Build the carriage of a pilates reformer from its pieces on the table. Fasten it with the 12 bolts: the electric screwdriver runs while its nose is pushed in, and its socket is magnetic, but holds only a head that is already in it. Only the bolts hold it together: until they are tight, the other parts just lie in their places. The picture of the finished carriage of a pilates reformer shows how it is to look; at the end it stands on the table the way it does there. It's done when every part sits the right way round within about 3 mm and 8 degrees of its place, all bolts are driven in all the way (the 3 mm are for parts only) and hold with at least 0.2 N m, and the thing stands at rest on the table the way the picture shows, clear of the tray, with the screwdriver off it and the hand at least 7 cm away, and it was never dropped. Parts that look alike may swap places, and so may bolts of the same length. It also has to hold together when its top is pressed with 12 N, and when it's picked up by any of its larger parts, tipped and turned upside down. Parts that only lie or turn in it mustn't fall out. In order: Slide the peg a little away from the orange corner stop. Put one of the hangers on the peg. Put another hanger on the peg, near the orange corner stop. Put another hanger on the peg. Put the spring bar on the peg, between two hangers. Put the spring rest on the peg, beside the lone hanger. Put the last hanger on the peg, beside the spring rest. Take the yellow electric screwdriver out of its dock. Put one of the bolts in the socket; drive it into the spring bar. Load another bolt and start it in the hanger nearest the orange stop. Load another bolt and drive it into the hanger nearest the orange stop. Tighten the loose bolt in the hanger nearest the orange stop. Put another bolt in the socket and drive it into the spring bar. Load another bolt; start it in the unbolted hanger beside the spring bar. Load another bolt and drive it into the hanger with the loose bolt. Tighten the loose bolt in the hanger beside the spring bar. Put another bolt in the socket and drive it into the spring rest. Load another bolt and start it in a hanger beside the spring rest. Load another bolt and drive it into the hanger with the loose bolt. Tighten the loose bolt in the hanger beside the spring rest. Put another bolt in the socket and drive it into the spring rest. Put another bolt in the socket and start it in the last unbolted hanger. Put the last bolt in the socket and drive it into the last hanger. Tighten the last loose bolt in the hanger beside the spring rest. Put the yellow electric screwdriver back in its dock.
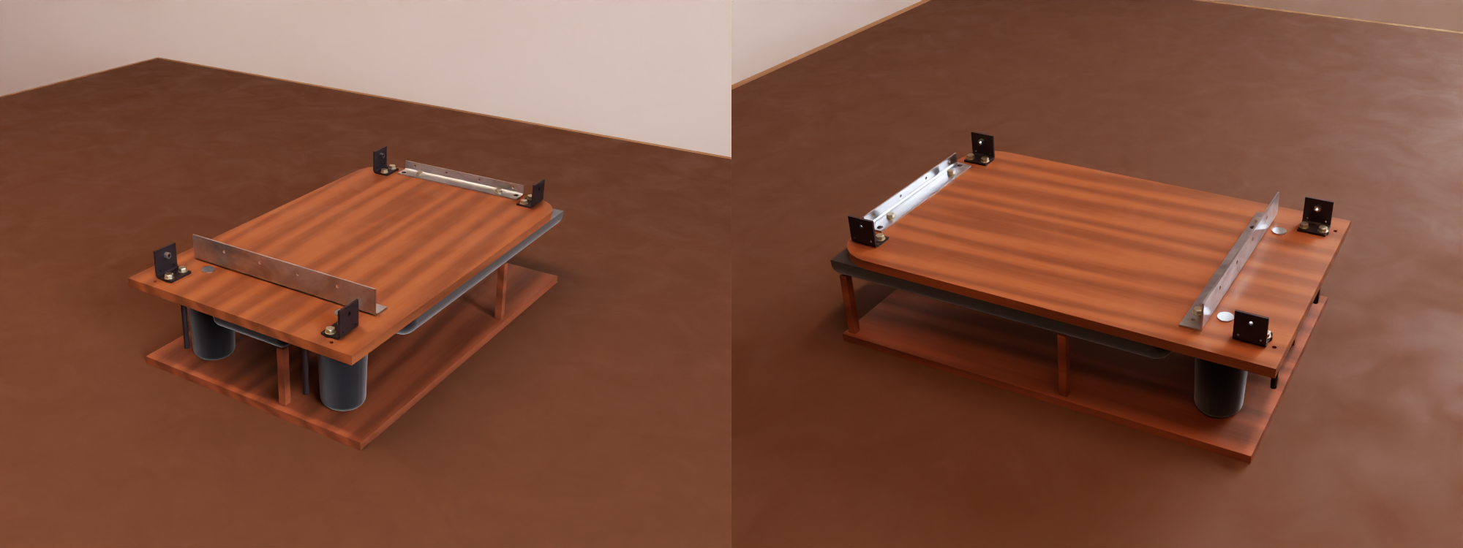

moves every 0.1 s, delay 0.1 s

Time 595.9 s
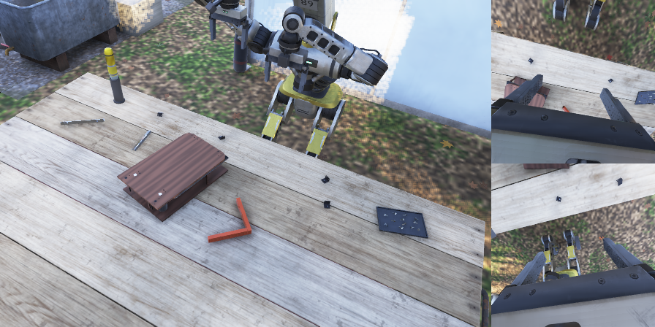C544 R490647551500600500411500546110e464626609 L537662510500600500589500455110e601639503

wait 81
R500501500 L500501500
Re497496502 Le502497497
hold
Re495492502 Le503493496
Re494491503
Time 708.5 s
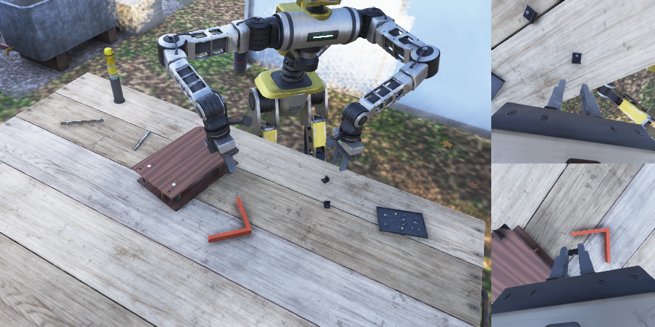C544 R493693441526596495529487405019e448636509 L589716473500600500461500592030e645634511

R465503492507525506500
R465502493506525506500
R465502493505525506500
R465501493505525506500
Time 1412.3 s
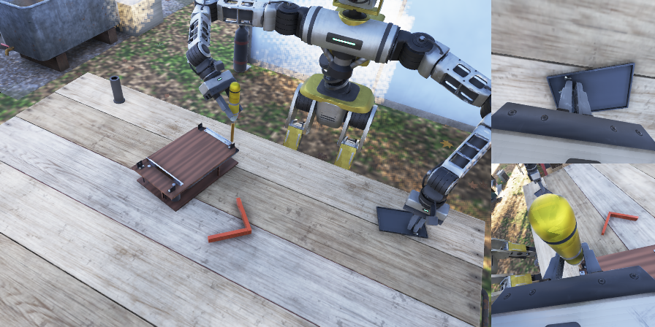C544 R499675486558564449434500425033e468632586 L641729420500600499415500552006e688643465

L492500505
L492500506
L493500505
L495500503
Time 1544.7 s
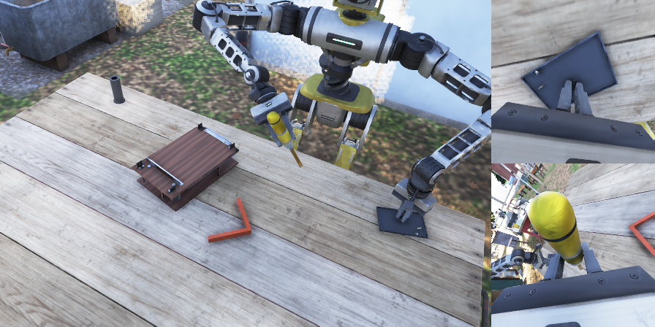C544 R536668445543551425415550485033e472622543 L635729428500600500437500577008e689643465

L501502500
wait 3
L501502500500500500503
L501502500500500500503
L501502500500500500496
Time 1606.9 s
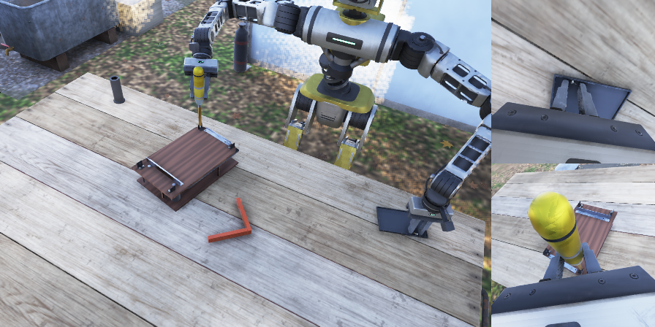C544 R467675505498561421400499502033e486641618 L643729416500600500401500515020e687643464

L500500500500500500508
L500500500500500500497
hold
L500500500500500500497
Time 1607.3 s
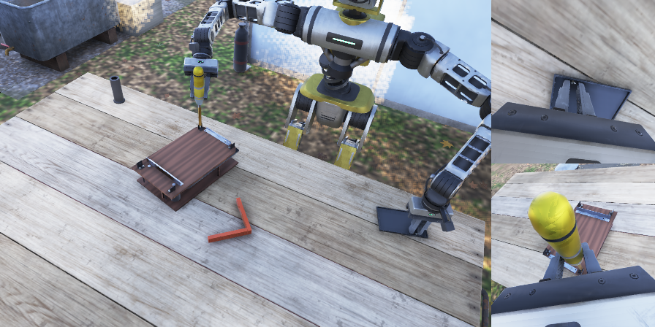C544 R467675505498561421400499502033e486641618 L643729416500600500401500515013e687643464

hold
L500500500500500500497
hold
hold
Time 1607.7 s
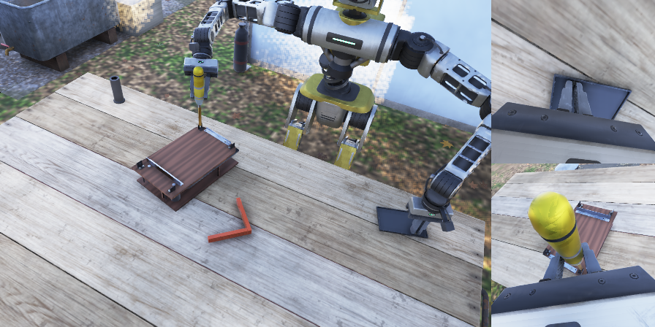C544 R467675505498561421400499502033e486641618 L643729416500600500401500515006e687643464

hold
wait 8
L500500502
L500500505
L500501508
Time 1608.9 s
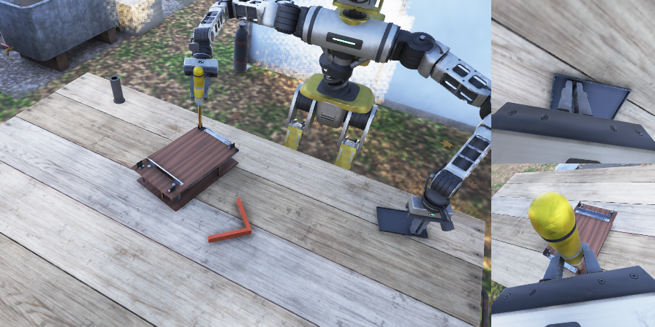C544 R467675505498561421400499502033e486641618 L643729417500600500401500515006e687643464

L500501510
L500500511
L500501511
L500501508
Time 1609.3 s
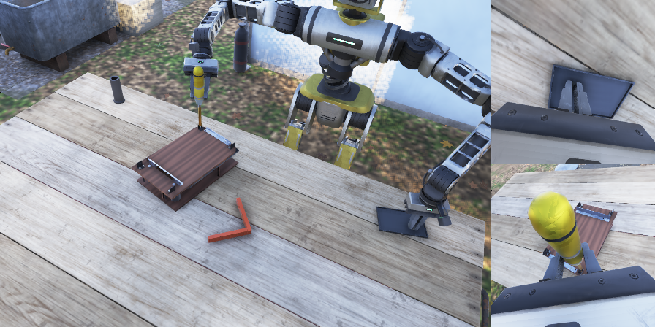C544 R467675505498561421400499502033e486641618 L642729422500600500401500515006e690642466

L500500506
hold
hold
hold
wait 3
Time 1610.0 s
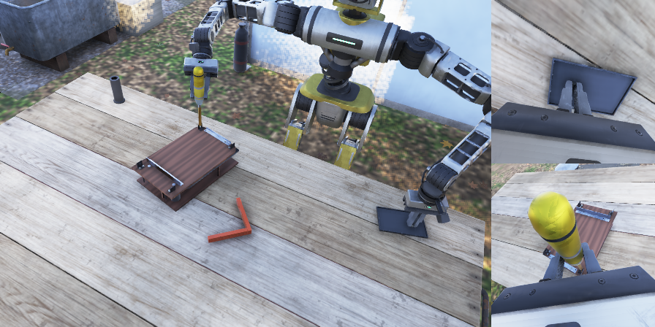C544 R467675505498561421400499502033e486641618 L642729423500600500401500515006e690642466

hold
L500500500499500500504
hold
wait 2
L501500500500500500509
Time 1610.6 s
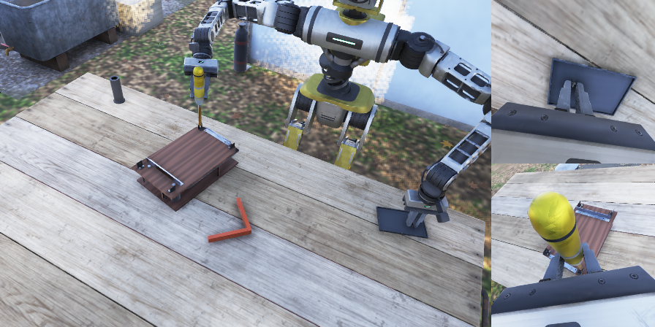C544 R467675505498561421400499502033e486641618 L642729423500600499401500515010e691642466

hold
L500500500
L500498500
L500495500
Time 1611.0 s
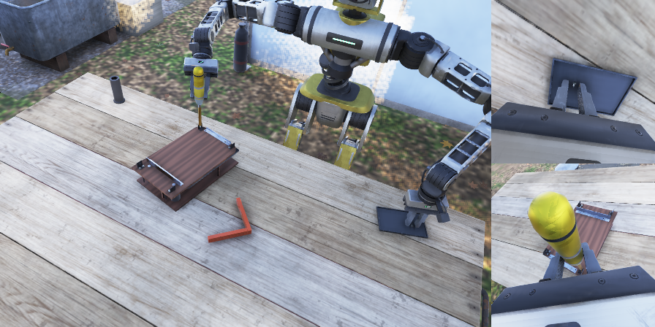C544 R467675505498561421400499502033e486641618 L643729423500600499401500515019e691642466

L500493500
L500494500500499500503
L499496500500493500500
L498498500500485500493
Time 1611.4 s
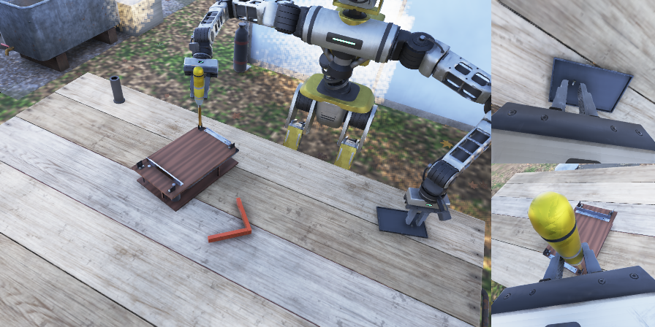C544 R467675505498561421400499502033e486641618 L642727423500600499401500513022e691641467

L498498501500476500500
L498498501500468500492
L498497500500465500500
L497497499500464500500
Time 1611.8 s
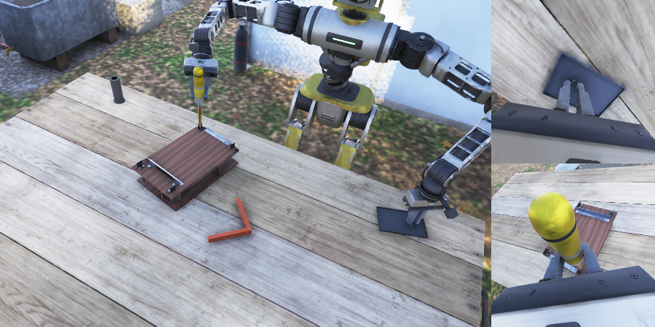C544 R467675505498561421400499502033e486641618 L642726423500600499404500474012e691641467

L497497499500464501500
L497497500500465501497
L499498500500471500500
L499499500500478500500
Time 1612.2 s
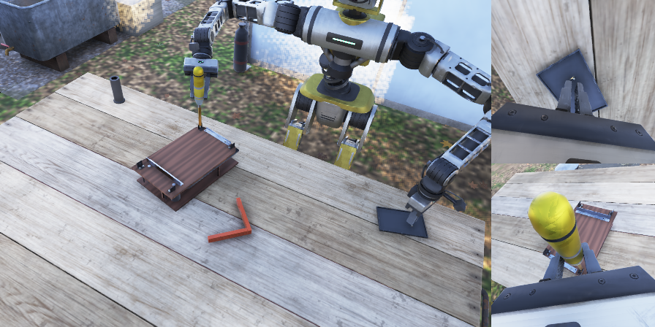C544 R467675505498561421400499502033e486641618 L640724423500600499426499433009e691642467

L500500500500488500500
L500501500e498497498
L500501500
L500501500500500500500
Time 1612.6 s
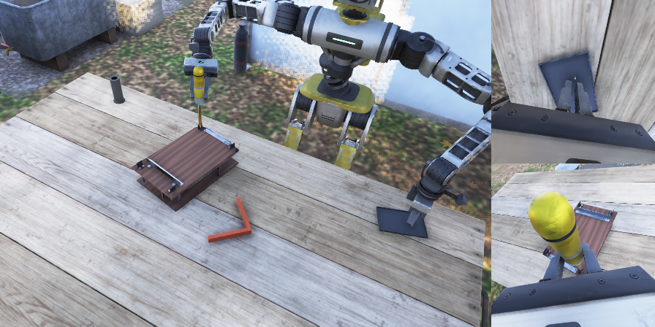C544 R467675505498561421400499502033e486641618 L640724423500600499442499419009e691641466

hold
L500500500
hold
hold
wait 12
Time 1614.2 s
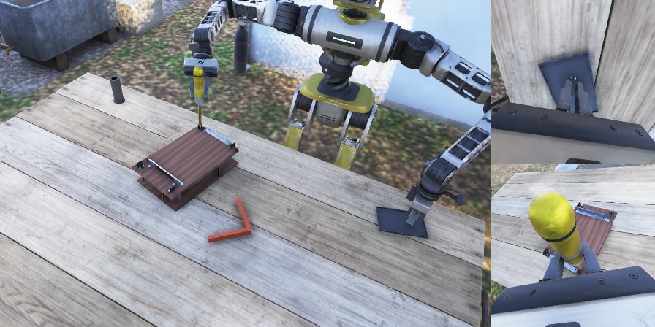C544 R467675505498561421400499502033e486641618 L640725423500600499442499419009e691641466

hold
hold
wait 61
R500500500
R500501500
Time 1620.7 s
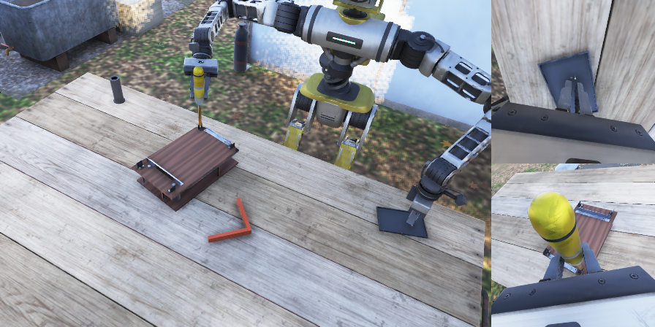C544 R467675505498561421400499502033e486641618 L640725423500600499442499419009e691641466

R501502500
R501502499
R501502499
R501502499
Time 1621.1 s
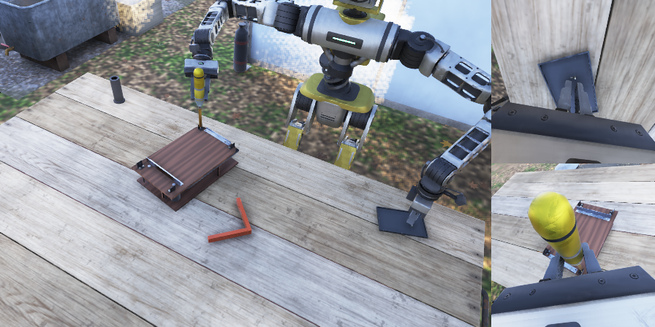C544 R468677505498561421400499502033e486641618 L640725423500600499442499419009e691641466

R501502500
R502501500
R501501500
hold
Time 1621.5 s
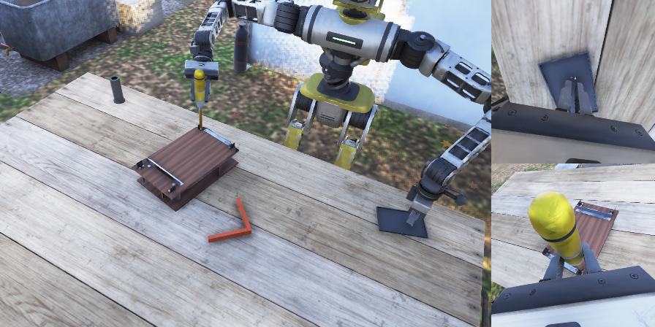C544 R468678504498561421400499502033e486640618 L640725423500600499442499419009e691641466

hold
R500499501
R500500501
hold
R500500500
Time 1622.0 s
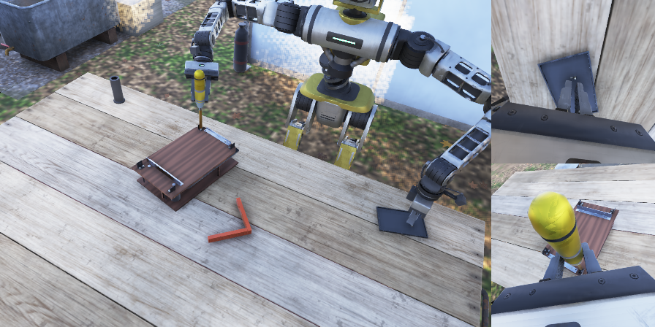C544 R468678505498561421400499502033e486640618 L640725423500600499442499419009e691641466

R500501500
hold
hold
hold
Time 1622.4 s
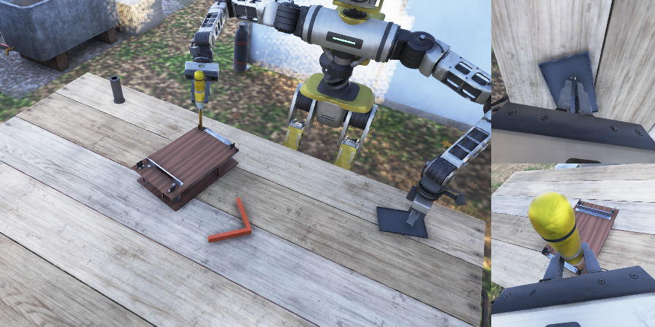C544 R468679505498561421400499502033e486640618 L640725423500600499442499419009e691641466

hold
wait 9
R500500500
R499501501
hold
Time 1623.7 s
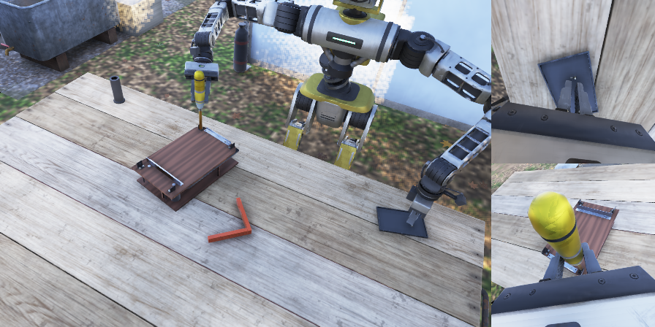C544 R468679505498561421400499502033e486640618 L640725423500600499442499419009e691641466

R500500500
R501500500
R501501501
hold
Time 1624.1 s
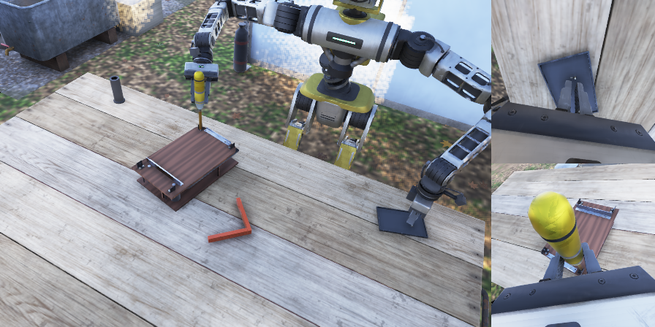C544 R468679505498561421400499502033e486640618 L640725423500600499442499419009e691641466

hold
hold
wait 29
L501500500500506500500
L501500500500515500500
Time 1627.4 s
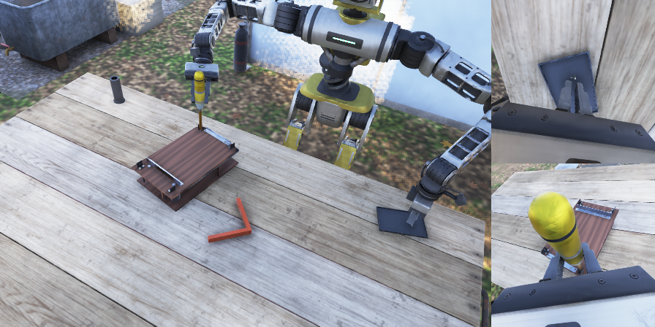C544 R468679505498561421400499502033e486640618 L640725423500600499441499420009e691641466

L502500501500526500500
L503500502500535500500
L504500502500540500500
L503500502501541500500
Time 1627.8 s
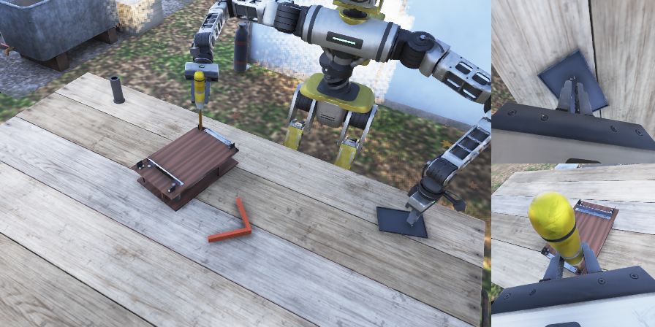C544 R468679505498561421400499502033e486640618 L641725424500600499412500452009e692641467

L503500502501541500500
L503501501500541500500
L503501501500535500500
L502501501500527500500
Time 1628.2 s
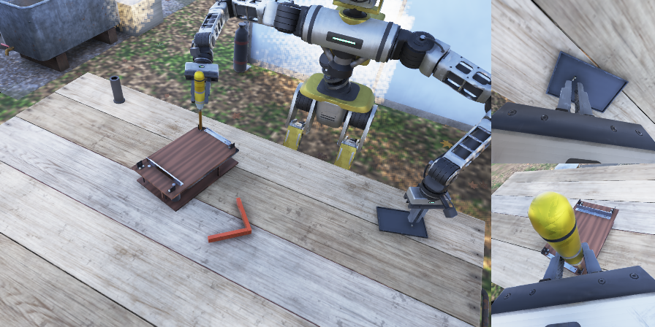C544 R468679505498561421400499502033e486640618 L642725424500600500401500511009e692641468

L501500501500516500500
hold
hold
L500500500
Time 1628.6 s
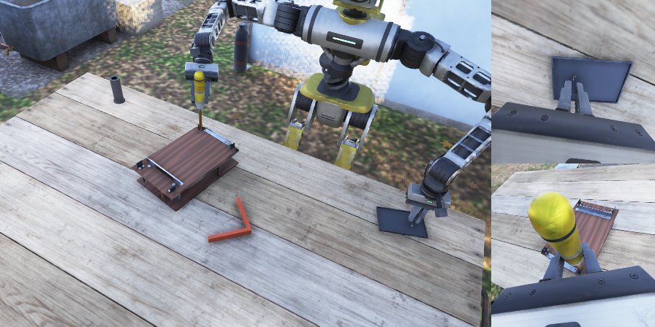C544 R468679505498561421400499502033e486640618 L643725424500600500405500530009e692641468

hold
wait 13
R500501500 L502502501
R500503500 L504505501
R500504500 L505506501
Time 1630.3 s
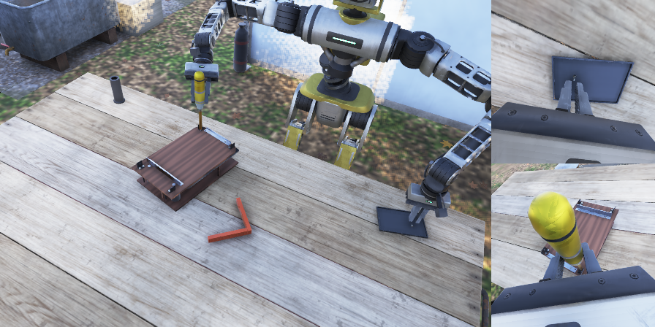C544 R468680505498561421400499502033e486640618 L644726425500600500405500530009e693641468

R500505500 L504504501499500500500
R500505500e500503499 L503503501
L501503501
L500504500
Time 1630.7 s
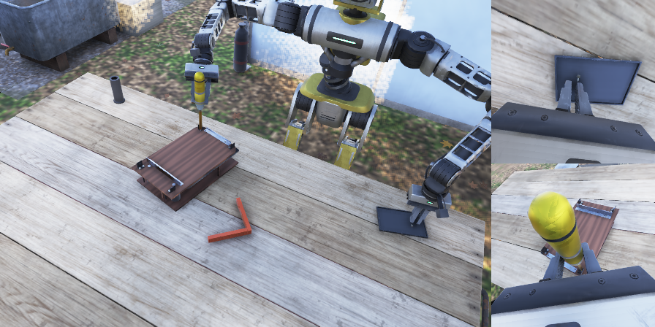C544 R468680505498561421400499502033e486641618 L645728425500600499405500530009e693641469

L499504500
L500504499
L500504499
L500504499
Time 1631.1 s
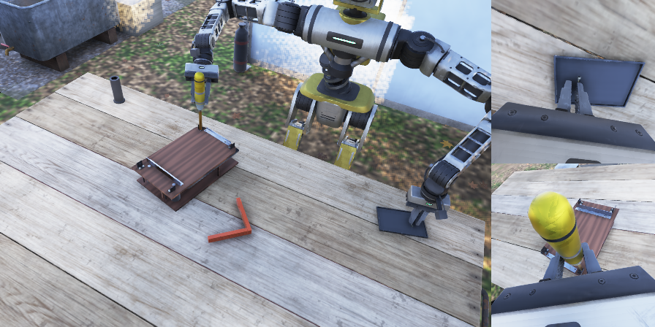C544 R468680505498561421400499502033e486641618 L645729425500600499405500530009e693641468

hold
R500503500 L500505499
R500501500
R500500500
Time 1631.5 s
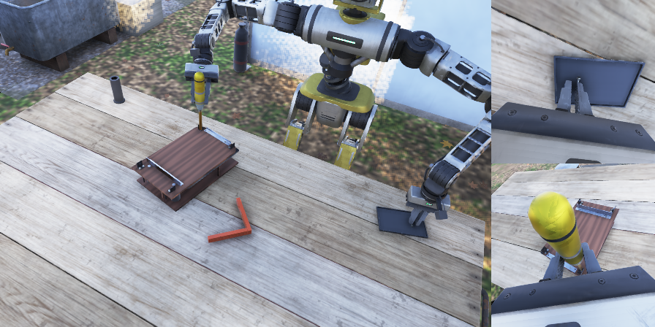C544 R468680505498560420400499502033e486641618 L645729425500600499405500530009e693641468

R500500499 L500504499501500500503
R500500499 L501504499501500500503
L500504500500500500495
hold
